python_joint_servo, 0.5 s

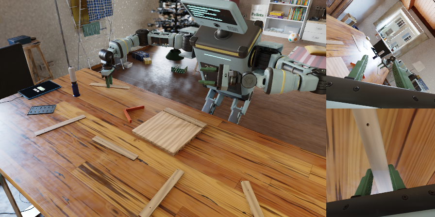R joints 124 79 -105 75 -86 79 -120, 466 -623 67, 1 0 -100, 90 43 1, 35. L joints 128 63 -97 128 -102 -2 -126, 497 81 341, 42 -91 0, -70 -33 63, 55. Torso joints 361. Base. Camera 1456 575 818, -68 -51 -53, -60 80 1
right.servo_j([2.167, 1.376, -1.835, 1.318, -1.508, 1.374, -2.087])
right.gripper.move(0.035)
left.servo_j([2.232, 1.096, -1.689, 2.228, -1.783, -0.035, -2.202])
left.gripper.move(0.055)
torso.move(0.361)
base.move(0.000, 0.000, 0.000)

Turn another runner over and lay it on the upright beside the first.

right.servo_j([2.240, 1.299, -1.798, 1.298, -1.302, 1.592, -2.186])
right.gripper.move(0.000)
left.servo_j([1.819, 1.029, -1.212, 2.251, -1.907, 0.188, -1.826])
torso.move(0.363)
